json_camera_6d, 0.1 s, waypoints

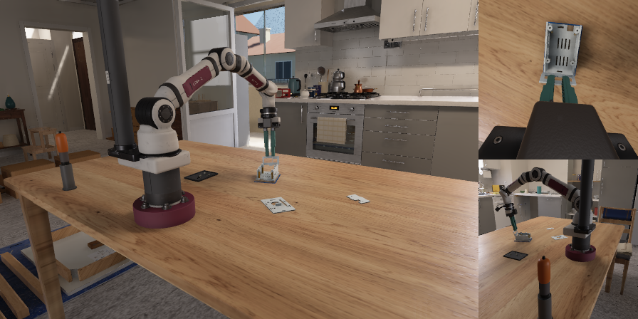R 121 -24 1233, 4 100 6, -95 2 30, 12. Camera 372, -3 -97 -25
{"arm": {"position": [0.121, -0.024, 1.233], "rotation": [-0.299, 0.071, -0.952, -0.953, 0.019, 0.301], "gripper": 0.012}}

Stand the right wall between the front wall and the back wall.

{"arm": {"position": [0.121, -0.007, 1.236], "rotation": [-0.294, 0.077, -0.953, -0.955, 0.009, 0.296], "gripper": 0.005}}
